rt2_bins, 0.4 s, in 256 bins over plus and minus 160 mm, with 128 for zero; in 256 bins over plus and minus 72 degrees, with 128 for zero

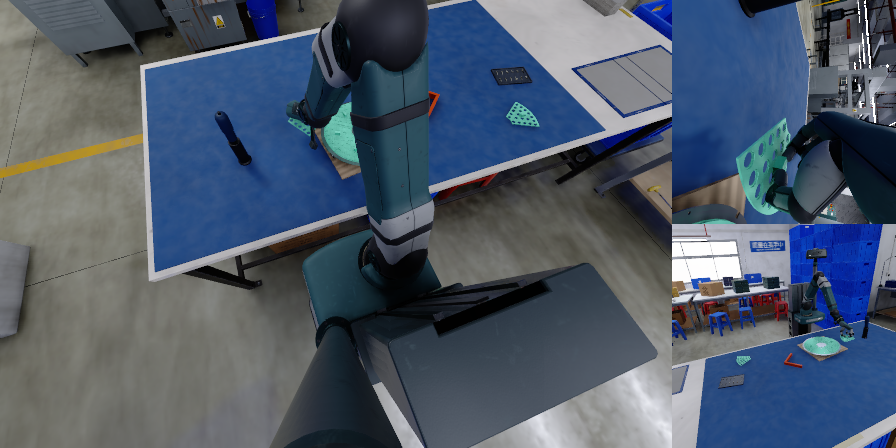R 628 46 78, 48 -43 -76, 69 72 3, 5, tips 18 33 106, 19 61 107, 7 45 62. Base. Camera -7 155 676, 34 -12 -93, -33 -95 0

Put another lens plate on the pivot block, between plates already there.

0 98 64 130 131 128 111 255 128 128 128 128 128 128 128 128 128 128 128 128
